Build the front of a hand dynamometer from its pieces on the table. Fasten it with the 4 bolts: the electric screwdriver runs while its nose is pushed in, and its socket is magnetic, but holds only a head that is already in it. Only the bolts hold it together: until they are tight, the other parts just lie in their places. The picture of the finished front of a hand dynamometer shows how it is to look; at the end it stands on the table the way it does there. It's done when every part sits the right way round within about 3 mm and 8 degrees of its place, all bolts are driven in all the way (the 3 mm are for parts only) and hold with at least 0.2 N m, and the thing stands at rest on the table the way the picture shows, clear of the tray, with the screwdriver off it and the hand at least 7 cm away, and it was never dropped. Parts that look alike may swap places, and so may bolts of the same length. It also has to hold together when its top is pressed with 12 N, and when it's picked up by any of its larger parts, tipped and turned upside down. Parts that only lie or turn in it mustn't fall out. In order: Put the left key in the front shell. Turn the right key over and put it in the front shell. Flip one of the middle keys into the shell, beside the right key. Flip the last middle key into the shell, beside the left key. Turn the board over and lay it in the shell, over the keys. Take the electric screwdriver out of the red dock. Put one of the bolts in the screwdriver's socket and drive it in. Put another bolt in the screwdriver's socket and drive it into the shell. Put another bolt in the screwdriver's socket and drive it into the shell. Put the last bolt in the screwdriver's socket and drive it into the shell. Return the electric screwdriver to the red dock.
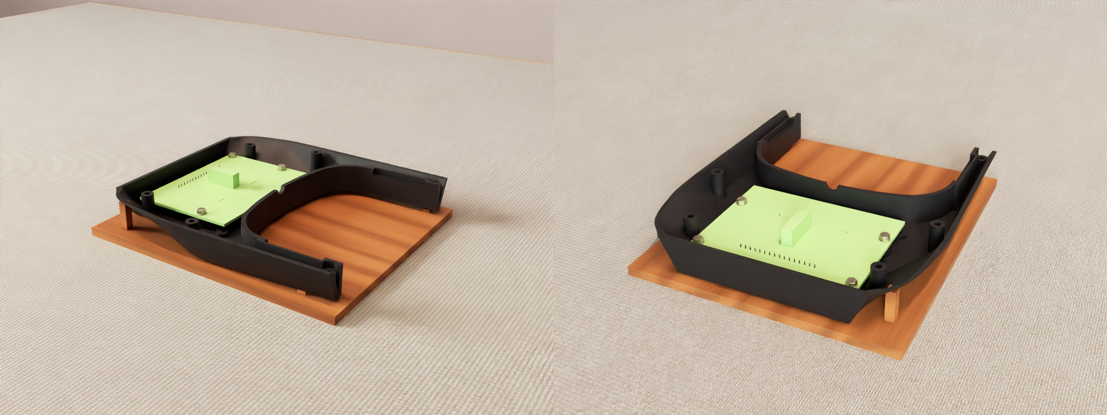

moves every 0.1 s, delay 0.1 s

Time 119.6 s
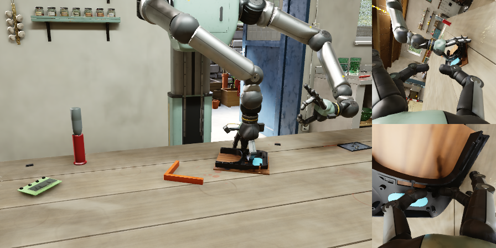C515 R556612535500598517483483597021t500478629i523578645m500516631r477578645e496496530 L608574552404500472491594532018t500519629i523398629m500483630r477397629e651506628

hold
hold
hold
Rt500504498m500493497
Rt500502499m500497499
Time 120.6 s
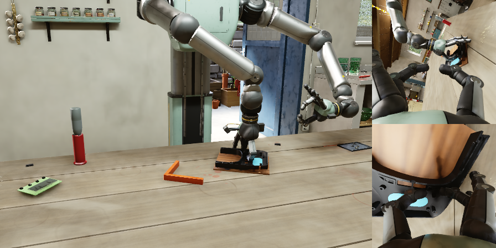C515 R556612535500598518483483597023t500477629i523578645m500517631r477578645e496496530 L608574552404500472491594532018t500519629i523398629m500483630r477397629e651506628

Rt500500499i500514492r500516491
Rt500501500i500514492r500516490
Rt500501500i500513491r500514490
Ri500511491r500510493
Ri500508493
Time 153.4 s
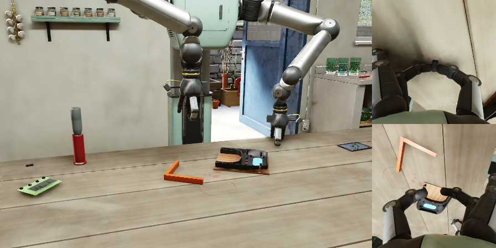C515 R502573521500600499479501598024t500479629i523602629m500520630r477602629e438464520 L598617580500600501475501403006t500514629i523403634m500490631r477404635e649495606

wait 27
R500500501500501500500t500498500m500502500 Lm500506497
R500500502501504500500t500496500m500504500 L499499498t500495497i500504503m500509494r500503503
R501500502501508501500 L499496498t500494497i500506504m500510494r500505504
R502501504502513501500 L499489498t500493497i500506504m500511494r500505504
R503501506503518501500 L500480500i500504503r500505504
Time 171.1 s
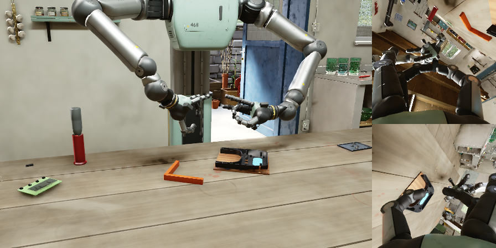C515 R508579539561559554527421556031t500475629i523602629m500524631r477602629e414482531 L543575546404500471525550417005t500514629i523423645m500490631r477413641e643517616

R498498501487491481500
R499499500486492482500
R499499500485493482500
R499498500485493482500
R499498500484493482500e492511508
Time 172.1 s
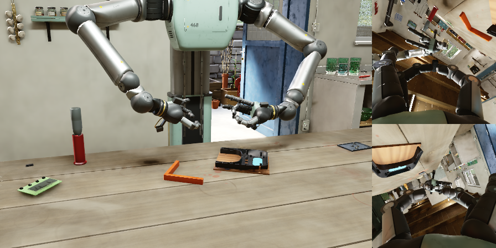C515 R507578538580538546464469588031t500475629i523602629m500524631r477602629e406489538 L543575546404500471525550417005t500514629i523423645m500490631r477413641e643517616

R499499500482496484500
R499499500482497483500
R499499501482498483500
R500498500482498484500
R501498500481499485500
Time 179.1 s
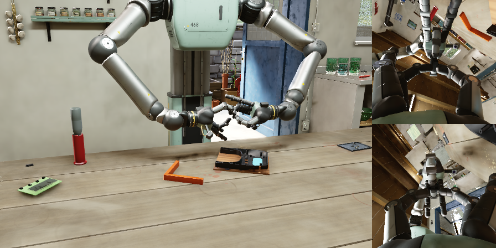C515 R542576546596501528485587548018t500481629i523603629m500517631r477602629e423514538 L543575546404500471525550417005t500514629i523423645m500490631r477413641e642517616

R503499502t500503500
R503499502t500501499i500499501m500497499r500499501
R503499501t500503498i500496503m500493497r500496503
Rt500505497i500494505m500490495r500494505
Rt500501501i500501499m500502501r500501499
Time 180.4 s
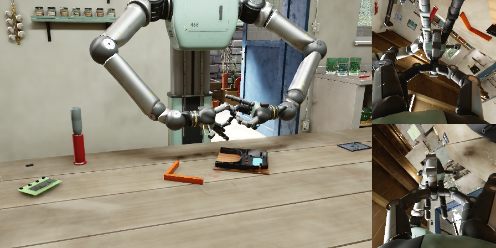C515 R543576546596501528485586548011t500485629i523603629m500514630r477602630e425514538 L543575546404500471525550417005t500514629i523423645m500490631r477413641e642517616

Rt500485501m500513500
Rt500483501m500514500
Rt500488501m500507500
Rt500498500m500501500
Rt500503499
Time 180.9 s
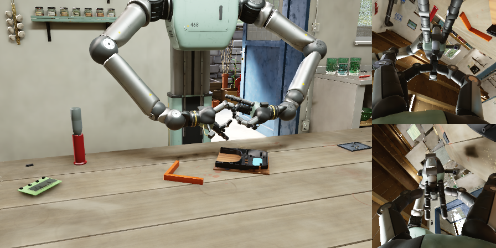C515 R543576546596501528485587548041t500469630i523603629m500528631r477602630e424514538 L543575546404500471525550417005t500514629i523423645m500490631r477413641e642517616

R501500501
hold
R501499501
hold
R500499501
hold
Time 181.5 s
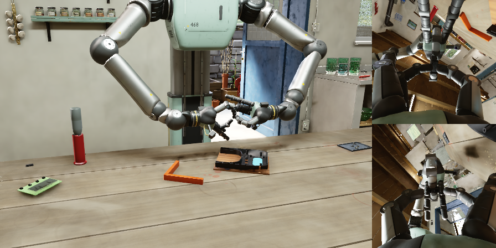C515 R544576546596501528485586548036t500472629i523603629m500526631r477602630e425514538 L543575546404500471525550417005t500514629i523423645m500490631r477413641e642517616

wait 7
R500499501
hold
hold
hold
hold
hold
hold
Rm500498500
Rt500504500m500495500
Rt500508500m500492500
Rt500511500m500490500
Rm500495500
Rm500495500
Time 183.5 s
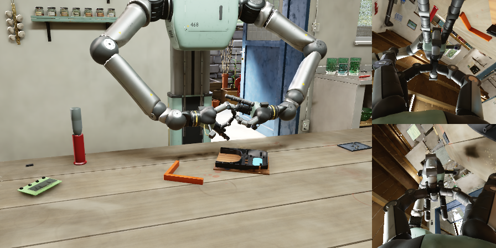C515 R544576546596501528485587548022t500479629i523603629m500518631r477602630e425514538 L543576546404500471525550417005t500514629i523423645m500490631r477413641e642517616

Rt500497499m500497498r500499501
Rt500497498i500496503m500495497r500494505
Ri500494505
Rt500502499i500494505m500495499r500494505
Ri500494505r500494505
R500499501i500494505r500494505
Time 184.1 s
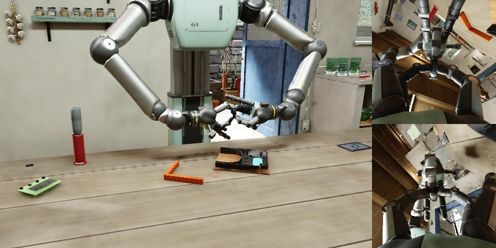C515 R544576546596501528485586548021t500478628i523598633m500516630r477597633e425514538 L543575546404500471525550417005t500514629i523423645m500490631r477413641e642517616

Ri500495504r500496503
Ri500498502r500499500
Ri500500499r500501499
hold
hold
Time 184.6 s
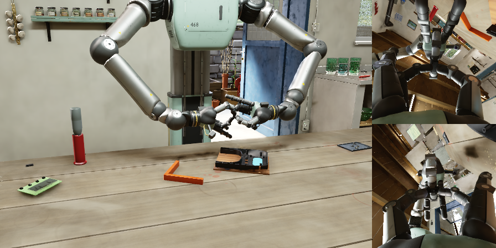C515 R544576546596501528485586548020t500478629i523592638m500516631r477590640e425514538 L543575546404500471525550417005t500514629i523423645m500490631r477413641e642517616

hold
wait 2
Lt500496497m500507496
Lt500499499m500502499r500499500
Lt500501500m500499500
hold
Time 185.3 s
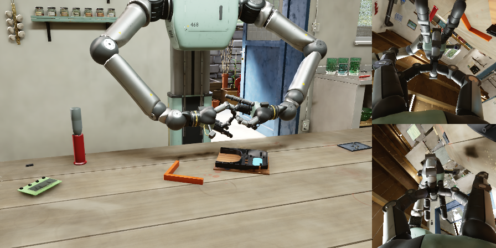C515 R544576546596501528485587548020t500478629i523589640m500516631r477590640e425514538 L543575546404500471525550417006t500514629i523423645m500490631r477413641e642517616

Lt500502500m500498500
Lr500501501
Lt500505500m500495500r500500501
Lt500505500i500489495m500494500r500494496
Lt500504500i500486492r500490492
Lt500501500i500483489
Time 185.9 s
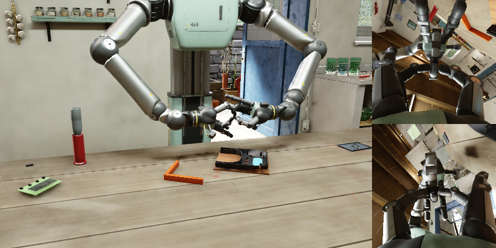C515 R544576547596501528485587548020t500478629i523589640m500516631r477590640e425514538 L543575546404500471525550417014t500518629i523421645m500486631r477412641e642517616

Li500486490r500494496
Li500488491r500495496
Li500492494r500491492
Lr500494495
Li500498498r500494495
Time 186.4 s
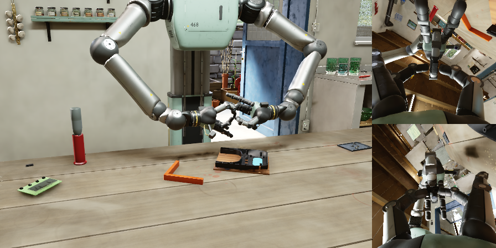C515 R544576547596501528485587548020t500478629i523589640m500516631r477590640e425514538 L543575546404500471525550417018t500519629i523399630m500483631r477402633e642517616

hold
hold
Li500499499
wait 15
R498499500i500504497m500495497 L503499502
R494499499t500504498m500493497r500503498 L510499504
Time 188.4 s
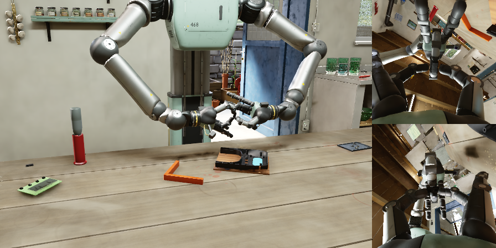C515 R544576546596501528485586548020t500478629i523589640m500516631r477590640e425514538 L543575546404500471525550417018t500519629i523398629m500483631r477397629e642517616

R491500498501500502500i500503498r500502498 L520499507
R490501497502499504500 L531499510
R493502496504499507500r500501499 L541499512
R498503496506500511500 L548499513
R502504497507500514500t500504499e502483489 L551499512
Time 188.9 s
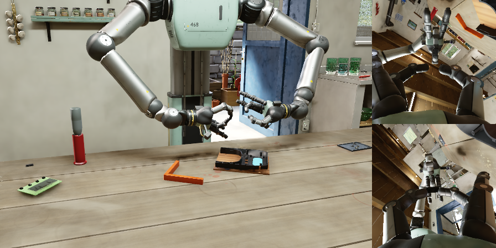C515 R540577544595507529478583552020t500478629i523590639m500516631r477588641e422511537 L559575551404500471525550417018t500519629i523398629m500483631r477397629e647512622

R504504497508500514500i500501499 L551498508
R504504496508501514500 L551496503
R504505496507501515500t500504498m500494497 L549495499
R504504496507501515500 L549496497
R504504496507502515500 L549496497
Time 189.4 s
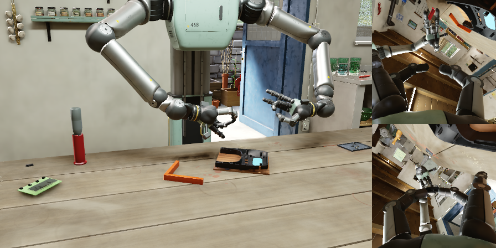C515 R543580542591528530459566563020t500478630i523587641m500515631r477588641e424503532 L587574553404500471525550417018t500519629i523397629m500483631r477397629e651506629

R504504496507503515500 L545496498
R505504496507503515500 L538497498
R505505496507504515500 L525497499
R504505496507504515500 L513498500
R503505497506505515500 L505499500
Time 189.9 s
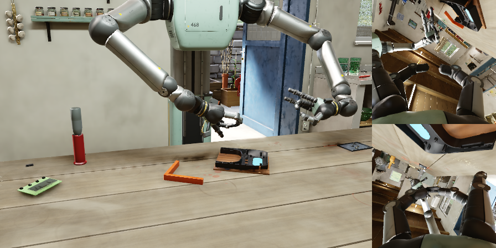C515 R545584540582549530448543574020t500478630i523587641m500515631r477588641e428497528 L608573552404500471525550417018t500519629i523397629m500483631r477397629e651505628

R504504497506505515500
R504504497506505515500e519488490 L499499501
R505504495505506515500
R505504496505507515500
R505504497505507515500
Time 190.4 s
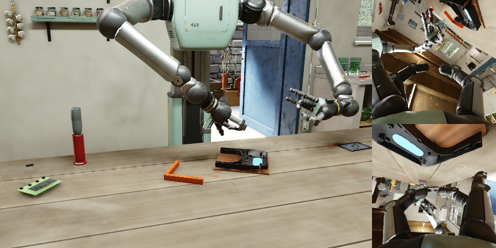C515 R548587537569566528447520583020t500478630i523587641m500515631r477588641e436492523 L608573552404500471525550417018t500519629i523397629m500483631r477397629e651506628

R505505497504507515500
R504505496504507514500
R504505496503508514500
R505505496503508514500
R505505497503508514500
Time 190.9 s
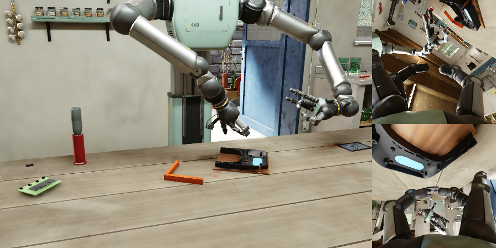C515 R550590535553581525457500590020t500478630i523587641m500515631r477588641e448488520 L608573552404500471525550417018t500519629i523397629m500483631r477397629e651505628

R505505497502509515500
R505505497502509515500
R505504497501509514500
R504505497501510514500
R504505497500510514500
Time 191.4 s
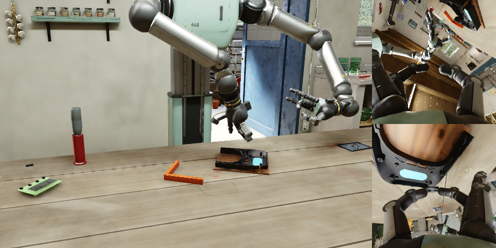C515 R553594533534592521475487596020t500478630i523587641m500515631r477588641e463487519 L608573552404500471525550417018t500519629i523397629m500483631r477397629e651505628

R504505497500510513500
R505505497499510513500e536498506
R505506497499510513500
R505506496498510513500
R504506496498510513500
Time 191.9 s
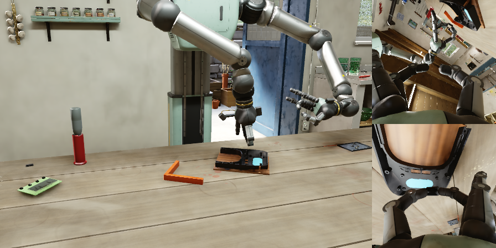C515 R556597530514598516497484599020t500478630i523587641m500515631r477588641e481486522 L608573552404500471525550417018t500519629i523397629m500483631r477397629e651505628

R504505497497510513500
R504505497497510513500
R504505498497510512500
R504504498497508510500
R502503498497506507500
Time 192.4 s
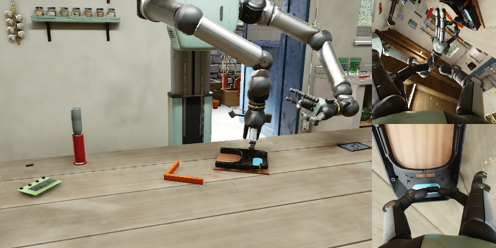C515 R558601528493599511519490598020t500478630i523587641m500515631r477588641e499489530 L608573552404500471525550417018t500519629i523397629m500483631r477397629e651505628

R500501500498504504500m500495498
R499500501
hold
Rt500505497
hold
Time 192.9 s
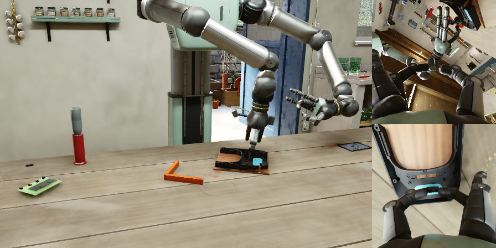C515 R559601528488599509524494597020t500478629i523587641m500515631r477588641e505490534 L608573552404500471525550417018t500519629i523397629m500483631r477397629e651505628

Rm500494497
Rt500504498
hold
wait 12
Rt500503499
hold
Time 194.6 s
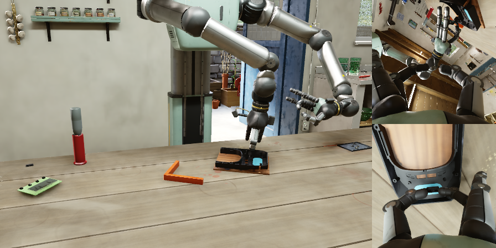C515 R559601528488599509524494597020t500479629i523587641m500516631r477588641e505490534 L608573552404500471525550417018t500519629i523397629m500483631r477397629e651505628

hold
Rt500504498
hold
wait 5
R497501501t500503498
R493506502i500505496m500495497
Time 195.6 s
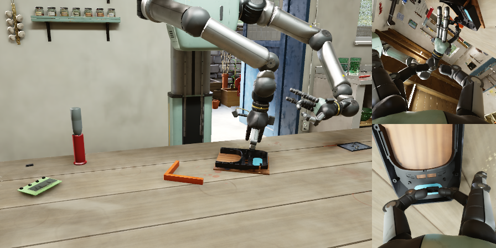C515 R559601528488599509524494597020t500478629i523587641m500516631r477588641e505490534 L608573552404500471525550417018t500519629i523397629m500483631r477397629e651505628

R490512503499501500500t500503499i500506496r500505496
R489516503499502500500r500506496
R490518504i500506495m500496498
R495516502t500503499i500505497r500506496
R498511501r500504497
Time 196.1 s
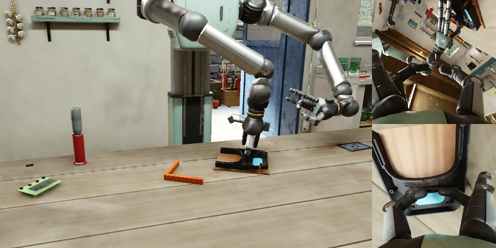C515 R555607528488599509525494597020t500478630i523591639m500515631r477589640e503494534 L608573552404500471525550417018t500519629i523397629m500483631r477397629e651505628

R499506501i500504497
R499503501i500502499
R499502501i500499500r500502498
Ri500500499
hold
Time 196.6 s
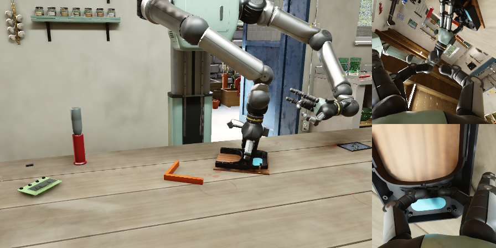C515 R555613529488599509525494597020t500478630i523594636m500515631r477593637e504497535 L608573552404500471525550417018t500519629i523397629m500483631r477397629e651505628

hold
hold
Ri500505496
hold
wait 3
R498500501
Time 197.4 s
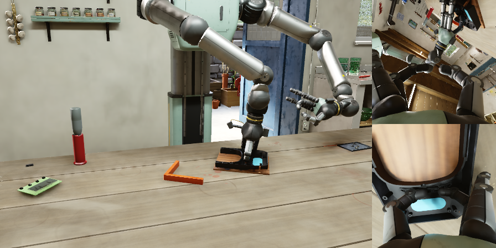C515 R555613529489599509525494597020t500478630i523591639m500515631r477591639e504497535 L608573552404500471525550417018t500519629i523397629m500483631r477397629e651505628

hold
hold
hold
R499500501
hold
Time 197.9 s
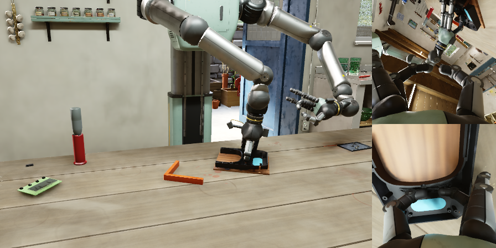C515 R555613529489599509525495597020t500478630i523591638m500515631r477591639e504497535 L608573552404500471525550417018t500519629i523397629m500483631r477397629e651505628

hold
hold
Rm500497499
Rt500503498
R498499501
R498499500
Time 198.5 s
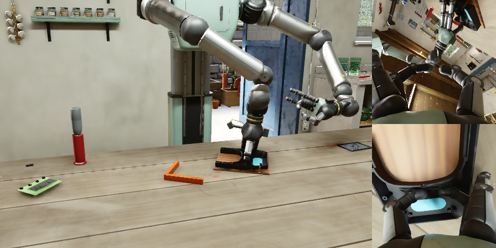C515 R555613529488599509525495597020t500478629i523591638m500515631r477591639e504497535 L608573552404500471525550417018t500519629i523397629m500483631r477397629e651505628

hold
hold
R498499500m500496498
R499499499
R499499499
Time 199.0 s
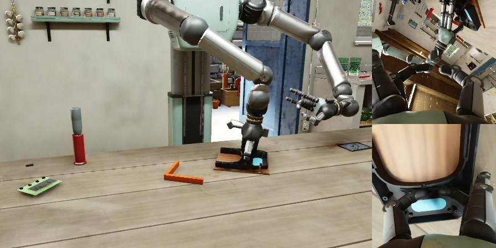C515 R555613529489599509525494597020t500478629i523591638m500516631r477591639e504497535 L608573552404500471525550417018t500519629i523397629m500483631r477397629e651505628

hold
Rt500502499
R499500499
R499500499500500499500
R500499500
R499499500499500497500
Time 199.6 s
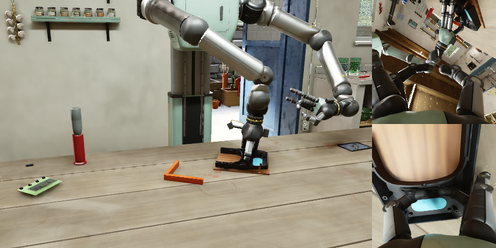C515 R555613528489599509525494597020t500478629i523591638m500516631r477591638e504497535 L608573552404500471525550417018t500519629i523397629m500483631r477397629e651505628

R499500501497500496500
R498500501497500495500
R498499501497500494500
hold
R499499501
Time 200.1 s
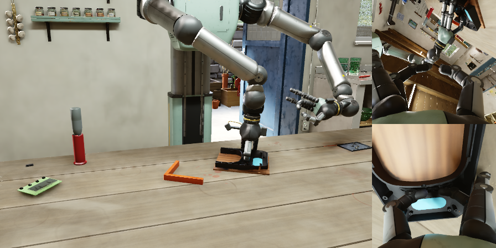C515 R555613528496600505525496597020t500478629i523591638m500516631r477591638e498497531 L608573552404500471525550417018t500519629i523397629m500483631r477397629e651505628

hold
hold
hold
hold
hold
Ri500504497m500497498r500505496
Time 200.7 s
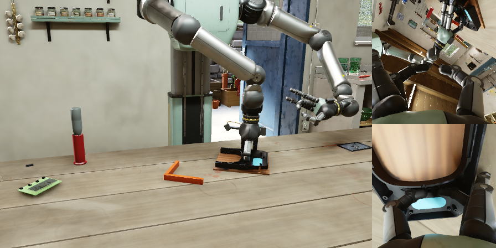C515 R555613528497600505525496597020t500478629i523591638m500516631r477591638e497497531 L608573552404500471525550417018t500519629i523397629m500483631r477397629e651505628

Rt500501500i500501499m500499500r500501499
Rt500499500i500501500m500501500r500501500
hold
Rt500498500i500501499m500502500r500501499
Rt500497500i500504497m500505500r500504497
Ri500507494r500507494
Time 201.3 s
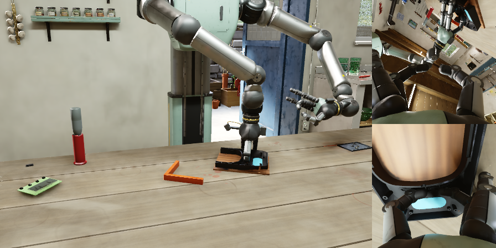C515 R555613528497600505525496597022t500477629i523591638m500517631r477591638e497497531 L608573552404500471525550417018t500519629i523397629m500483631r477397629e651505628

Rt500499500i500509493r500509493
Rt500501500i500508494m500502499r500508494
Rt500501500i500506495r500506495
hold
hold
Ri500503497r500503497
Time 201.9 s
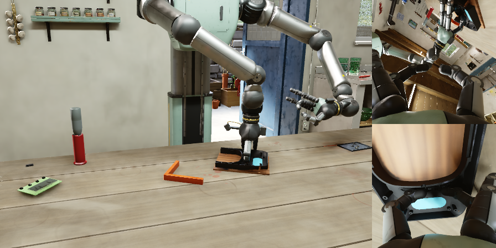C515 R555613528497600505525496597027t500477629i523601631m500521630r477601631e497497531 L608573552404500471525550417018t500519629i523397629m500483631r477397629e651505628

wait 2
R499497501
R499495501t500502500i500503497m500499500r500503498
R498495501498500499500t500505500m500495500
R498496501497499498500t500509500m500492500
R498497501498498498500t500501500m500498500
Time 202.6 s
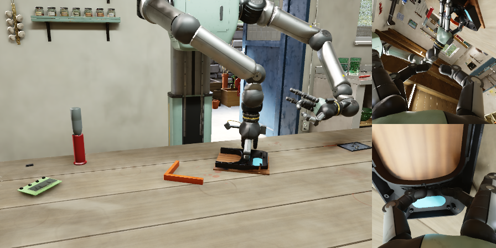C515 R555612528498600503525497597025t500478629i523600632m500521630r477601630e496496530 L608573552404500471525550417018t500519629i523397629m500483631r477397629e651505628

R498499501498499499500t500501499i500501499m500498499r500497502
R498501501t500500499i500499500m500498499r500494505
R499502501i500499501r500494505
R499503501i500499501r500495504
R499503501t500502500r500494504
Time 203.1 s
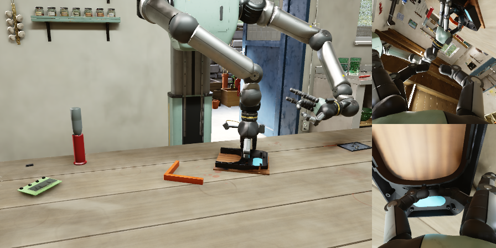C515 R555612528499600500523500597016t500482628i523596635m500515630r477598633e495496530 L608573552404500471525550417018t500519629i523397629m500483631r477397629e651505628

R499502501m500499500r500495504
R499501501m500499500
Rt500502500i500499500m500498500
Rr500498501
Rr500499500
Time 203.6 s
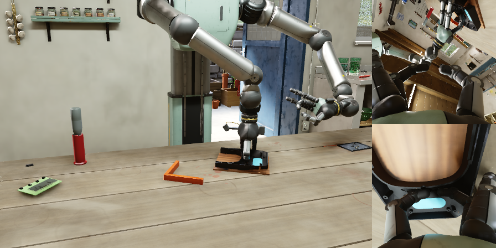C515 R555613528499600501523500597013t500483628i523597634m500514629r477592637e495497530 L608573552404500471525550417018t500519629i523397629m500483631r477397629e651505628

Rt500502500i500496503m500499500
Rm500499500
Rm500499500
Rm500498500
Rt500501500
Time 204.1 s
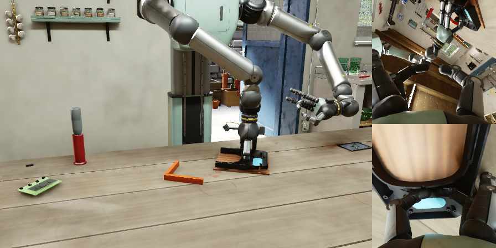C515 R555613528499600500523500597008t500486629i523591638m500512629r477591638e495496530 L608573552404500471525550417018t500519629i523397629m500483631r477397629e651505628

R499500501
Rt500502500m500499500
R498500501m500499500
hold
Rt500502500m500499500
R499500501t500500501i500511492m500501501r500512491
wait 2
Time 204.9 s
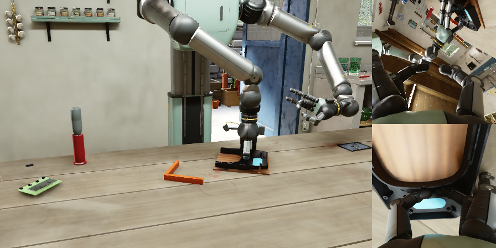C515 R555613528499600500523500597004t500488628i523591638m500510629r477591638e495497530 L608573552404500471525550417018t500519629i523397629m500483631r477397629e651505628

R499500501500499499500i500504496m500501501
R499499501t500495501m500505501r500501499
R499496500500500500500t500490501i500504497m500510501e503496501
R499492500t500487501i500503498m500513501
R499487500t500491500i500504497m500508500
